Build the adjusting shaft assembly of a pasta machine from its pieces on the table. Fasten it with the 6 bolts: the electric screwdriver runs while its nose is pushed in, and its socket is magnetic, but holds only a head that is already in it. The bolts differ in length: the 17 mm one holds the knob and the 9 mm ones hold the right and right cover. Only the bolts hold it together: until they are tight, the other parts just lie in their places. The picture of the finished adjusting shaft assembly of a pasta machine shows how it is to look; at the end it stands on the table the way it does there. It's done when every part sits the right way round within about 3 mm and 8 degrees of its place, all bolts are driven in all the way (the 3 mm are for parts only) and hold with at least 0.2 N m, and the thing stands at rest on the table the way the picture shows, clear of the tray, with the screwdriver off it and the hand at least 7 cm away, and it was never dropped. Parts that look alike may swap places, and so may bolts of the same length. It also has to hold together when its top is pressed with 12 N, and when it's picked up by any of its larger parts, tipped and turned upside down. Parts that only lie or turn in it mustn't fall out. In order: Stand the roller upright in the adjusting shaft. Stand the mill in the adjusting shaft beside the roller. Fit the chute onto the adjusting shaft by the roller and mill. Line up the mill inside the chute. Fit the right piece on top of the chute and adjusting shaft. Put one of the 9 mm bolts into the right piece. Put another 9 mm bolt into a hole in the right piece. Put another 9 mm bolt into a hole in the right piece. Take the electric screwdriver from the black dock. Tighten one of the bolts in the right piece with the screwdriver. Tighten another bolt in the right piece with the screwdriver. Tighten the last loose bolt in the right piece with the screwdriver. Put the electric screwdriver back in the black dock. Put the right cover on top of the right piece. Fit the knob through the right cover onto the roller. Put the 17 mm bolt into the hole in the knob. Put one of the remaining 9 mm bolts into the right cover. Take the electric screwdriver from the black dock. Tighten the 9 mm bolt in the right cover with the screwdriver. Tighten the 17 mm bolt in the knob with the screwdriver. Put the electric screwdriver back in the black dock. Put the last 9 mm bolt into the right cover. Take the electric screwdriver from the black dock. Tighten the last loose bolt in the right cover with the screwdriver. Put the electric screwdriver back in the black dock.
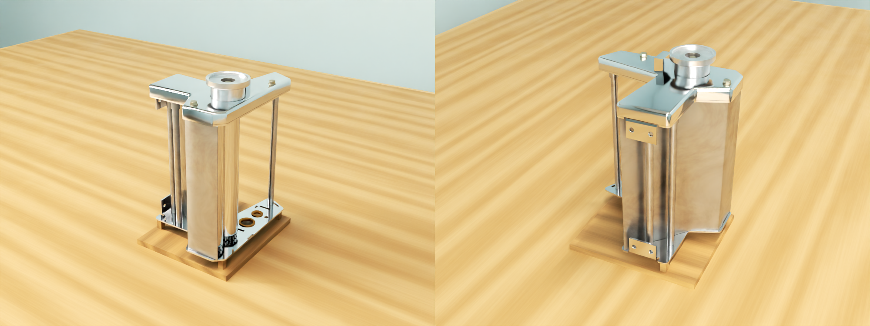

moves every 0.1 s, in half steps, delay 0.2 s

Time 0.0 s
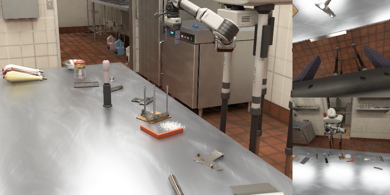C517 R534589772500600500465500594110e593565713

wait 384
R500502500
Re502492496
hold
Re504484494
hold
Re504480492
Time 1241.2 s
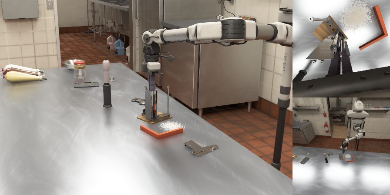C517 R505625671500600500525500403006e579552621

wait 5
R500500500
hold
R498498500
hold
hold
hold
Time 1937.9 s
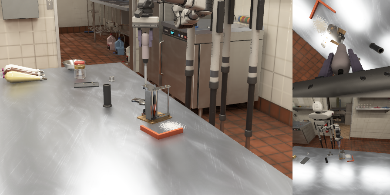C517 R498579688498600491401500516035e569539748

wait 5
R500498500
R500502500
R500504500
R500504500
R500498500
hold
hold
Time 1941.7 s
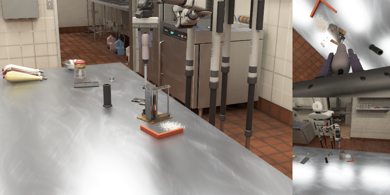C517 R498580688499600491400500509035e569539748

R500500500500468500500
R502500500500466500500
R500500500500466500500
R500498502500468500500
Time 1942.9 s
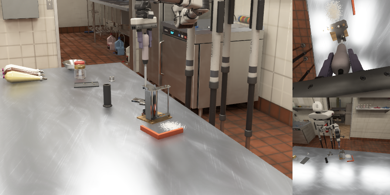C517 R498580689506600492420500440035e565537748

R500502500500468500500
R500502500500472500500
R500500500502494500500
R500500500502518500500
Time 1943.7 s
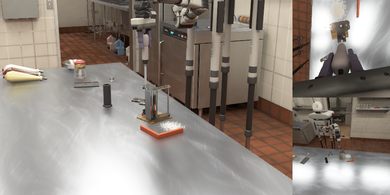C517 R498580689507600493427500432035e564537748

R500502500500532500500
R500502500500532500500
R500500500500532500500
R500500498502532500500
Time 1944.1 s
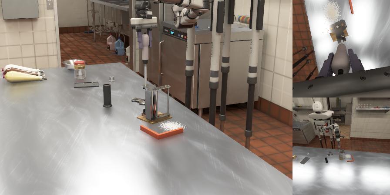C517 R498580689505600491413500451035e566537748

R500502498500534500500
R500502500500534500500
R500500500500532500500
R500500500500532500500
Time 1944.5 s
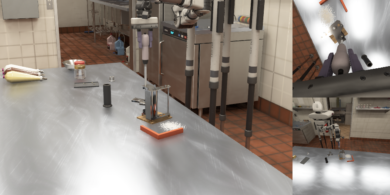C517 R498580688503600491403500474035e567538748

R500500500500532500500
R500500500500532500500
R500500500500532500500
R500500500500530500500
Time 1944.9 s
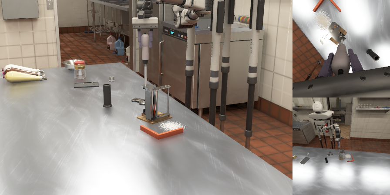C517 R498580688500600491400500498035e568539748

R500500500500518500500
hold
hold
R500502500500500500500
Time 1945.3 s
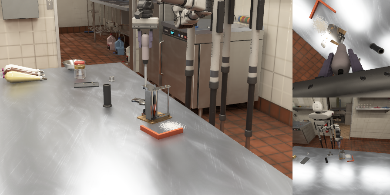C517 R498580688499600491401500516035e569540747

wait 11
R500504500
R500506500
R500508498
hold
hold
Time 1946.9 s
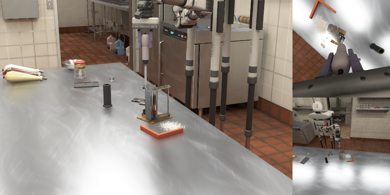C517 R498581689499600490401500516035e570540747

R500508500
hold
R500506502
R498506500
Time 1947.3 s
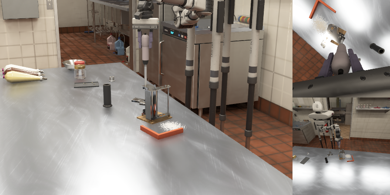C517 R498581688499600491401500516035e569540747

R498508500
R498508498
hold
R500508498
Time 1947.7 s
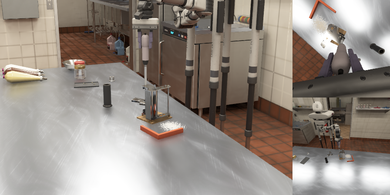C517 R498581689499600490401500516035e570540747

hold
R502508498
R502508500
hold
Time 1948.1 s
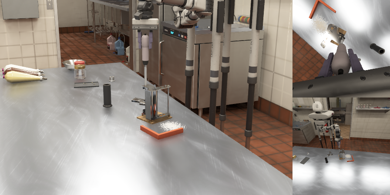C517 R498582688499600491401500516035e569540747

R498508500
R498508500
R498508500
R498508498
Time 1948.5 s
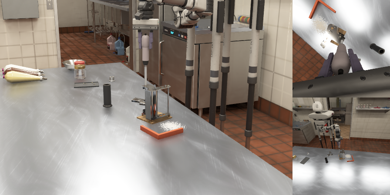C517 R498582689498600490401500516035e570540747

hold
R500508498
hold
hold
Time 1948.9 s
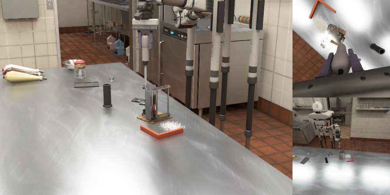C517 R498582689499600490401500516035e569540747

R500510500
hold
hold
hold
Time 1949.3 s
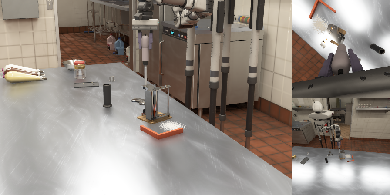C517 R498582689499600490401500516035e570541747

hold
hold
hold
hold
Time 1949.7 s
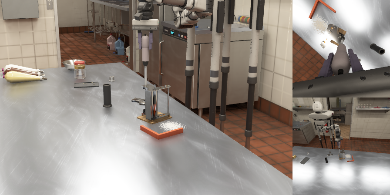C517 R498582689499600490401500516035e570541747

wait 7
R500510498
hold
hold
R498508500
hold
hold
hold
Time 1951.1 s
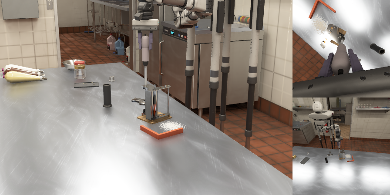C517 R498582689499600490401500516035e570541747

hold
hold
hold
hold
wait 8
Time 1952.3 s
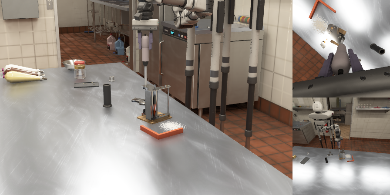C517 R498582689499600490401500516035e570541747

hold
hold
hold
hold
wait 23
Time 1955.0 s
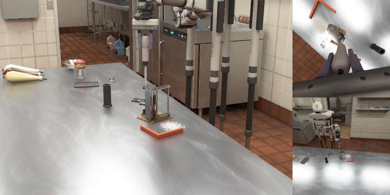C517 R498582689499600490401500516035e570541747

hold
hold
hold
hold
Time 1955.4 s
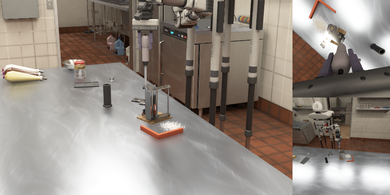C517 R498582689499600490401500516035e570541747

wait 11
R500498500
R498484500
R482478513500502500500
R459478533500506500500
R438486552500510500500
R428502558500514500500
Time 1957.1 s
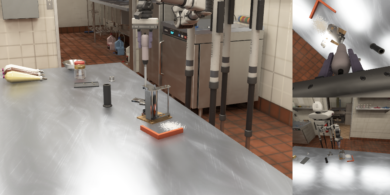C517 R497580689499600490401501516035e569539747

R422510561500516500500
R422510563500518500500
R422510563500520500500
R424510563500520502500
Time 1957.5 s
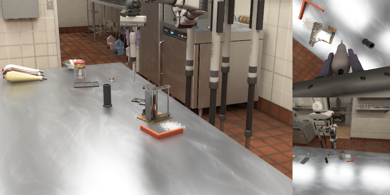C517 R482580701498600491403501525035e562539747

R426512562500518502500
R428512562500518500500
R432512560500516500500
R438512554500512500500
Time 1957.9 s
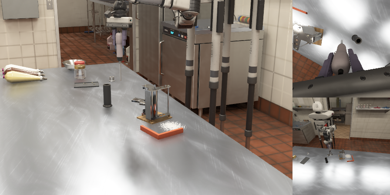C517 R465583715496600491408500539035e553539746

R449510542500508500500
R463504531500506500500
R479500519
hold
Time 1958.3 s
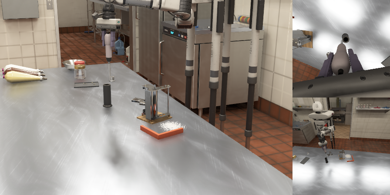C517 R452585726496600491412501548035e542540747

hold
hold
hold
hold
